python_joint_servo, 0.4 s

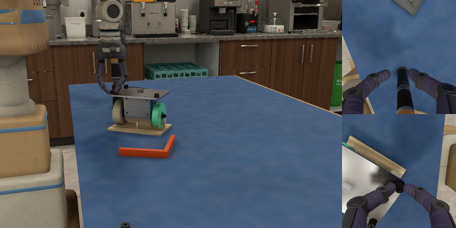R joints 98 -7 -110 97 -68 4 19, 302 -28 898, -1 0 -100, -100 8 1, 10, tips 0 -13 147, 0 14 147. L joints 117 49 -126 113 -69 9 -39, 360 350 956, 1 0 -100, 98 -17 1, 26, tips 0 22 146, 0 -21 147. Torso joints 537. Base. Camera 167 -1175 1139, 26 93 -27, 96 -27 0
right.servo_j([1.706, -0.129, -1.921, 1.698, -1.192, 0.075, 0.332])
right.gripper.move(0.010)
right.move_thumb(0.000, -0.013, 0.147)
right.move_index(0.000, 0.014, 0.147)
left.servo_j([2.047, 0.848, -2.205, 1.970, -1.203, 0.163, -0.687])
left.gripper.move(0.026)
left.move_thumb(0.000, 0.022, 0.146)
left.move_index(0.000, -0.021, 0.147)
torso.move(0.537)
base.move(0.000, 0.000, 0.000)

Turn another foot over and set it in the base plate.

right.servo_j([1.705, -0.125, -1.920, 1.700, -1.190, 0.074, 0.330])
right.gripper.move(0.007)
right.move_thumb(0.000, -0.012, 0.146)
right.move_index(0.000, 0.013, 0.147)
left.servo_j([2.047, 0.847, -2.205, 1.972, -1.204, 0.160, -0.683])
left.gripper.move(0.027)
